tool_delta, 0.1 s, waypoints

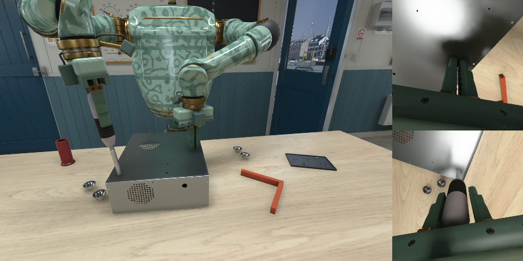R -204 111 380, 7 100 5, 61 0 -79, 36. L -10 245 523, 0 100 0, 89 0 45, 5. Base. Camera 364, 0 35 94, 100 1 0

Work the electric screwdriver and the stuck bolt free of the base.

R499501501500500501499 L500501510500500500499 B500500500
